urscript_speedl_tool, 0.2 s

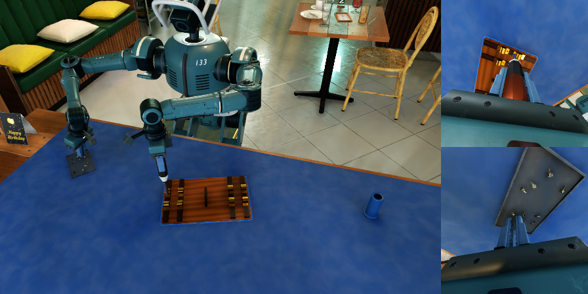R -610 876 1025, -24 97 10, -40 0 -92, 7. L -218 730 787, 0 100 0, -18 0 98, 30. Base. Camera 1663, -2 64 76, 100 3 0

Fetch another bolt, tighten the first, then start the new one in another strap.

speedl(in_tool([0.000, 0.000, 0.000, 0.00, 0.00, 0.00]), a=5) # right
rq_move(235) # right
speedl(in_tool([0.000, 0.002, 0.003, 0.00, 0.00, 0.00]), a=5) # left
rq_move(255) # left
set_base([0.000, 0.000, 0.00])
